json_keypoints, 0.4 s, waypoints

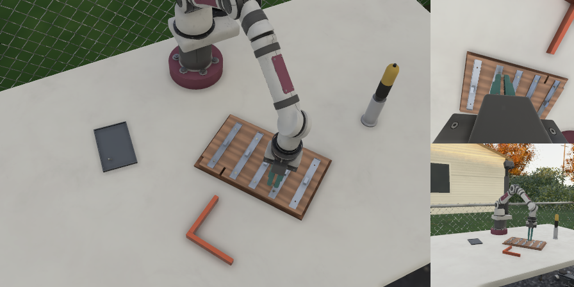R 493 3 66, -2 -7 -100, -69 -72 6, 7. Camera 942 -367 1071, -51 23 -83, 42 91 0
{"arm": {"points": [494.4, 11.4, 185.9, 501.9, 12.5, 65.4, 483.4, -6.7, 67.1]}}

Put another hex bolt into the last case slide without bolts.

{"arm": {"points": [542.8, 38.2, 165.8, 557.1, 47.6, 45.8, 529.0, 27.3, 45.9]}}
